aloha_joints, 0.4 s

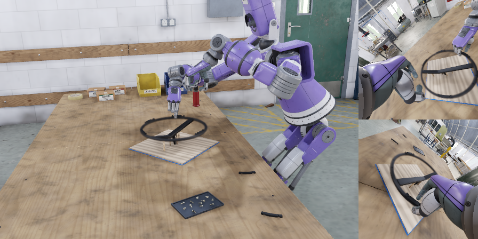R joints 84 29 -48 93 73 -76 -30, 547 -39 103, 7 -1 -100, 24 97 1, 12, tips 15 28 125, 15 66 126, 6 43 74, -10 40 66. L joints 111 67 -55 121 78 -84 35, 493 233 283, 0 0 -100, -96 27 0, 13, tips 18 -27 107, 17 -67 108, 7 -44 74, -10 -40 66. Torso joints 365. Base. Camera 745 1621 646, -12 -94 -32, -99 14 -4
[1.929, 1.176, -0.958, 2.106, 1.360, -1.459, 0.607, 0.14, 0.018, -0.027, 0.107, 0.017, -0.067, 0.108, 0.007, -0.044, 0.074, -0.010, -0.040, 0.066, 1.466, 0.505, -0.833, 1.629, 1.270, -1.326, -0.526, 0.12, 0.015, 0.028, 0.125, 0.015, 0.066, 0.126, 0.006, 0.043, 0.074, -0.010, 0.040, 0.066, 0.365, 0.000, 0.000, 0.000]

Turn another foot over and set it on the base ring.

[1.928, 1.180, -0.956, 2.111, 1.362, -1.458, 0.609, 0.12, 0.018, -0.028, 0.107, 0.017, -0.066, 0.108, 0.006, -0.044, 0.074, -0.010, -0.040, 0.066, 1.495, 0.505, -0.822, 1.642, 1.284, -1.357, -0.503, 0.12, 0.015, 0.028, 0.125, 0.015, 0.066, 0.126, 0.006, 0.043, 0.074, -0.010, 0.040, 0.066, 0.365, 0.000, 0.000, 0.000]
